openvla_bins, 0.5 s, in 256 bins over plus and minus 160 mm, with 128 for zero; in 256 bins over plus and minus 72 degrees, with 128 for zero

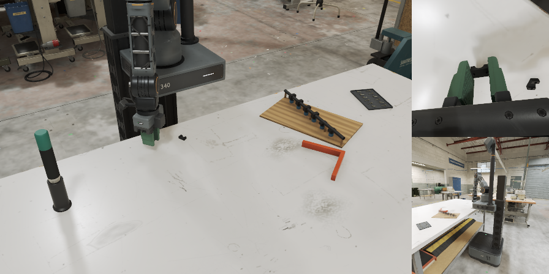R -172 5 1226, 1 82 57, 38 -53 76, 23. Base. Camera 732, -1 -82 -57

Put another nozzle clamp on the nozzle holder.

150 121 127 128 131 130 0 128 128 128
